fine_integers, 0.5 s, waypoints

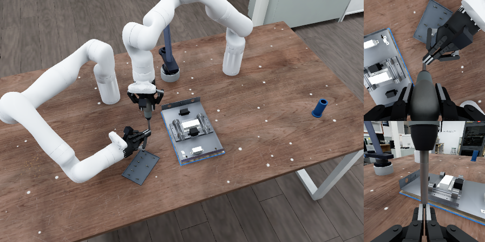R 392 -231 82, -46 86 -22, 88 47 0, 2. L 380 -209 245, 1 -1 -100, -34 -94 1, 34. Camera 1131 -337 1096, -58 21 -78, 32 95 1
39233,-23087,8211,-9593,-15913,-7681,179,38033,-20860,24480,30843,-5436,155,3422

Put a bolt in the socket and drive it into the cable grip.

39254,-23148,8193,-9601,-15899,-7653,1000,38084,-20854,24492,30981,-5397,48,22
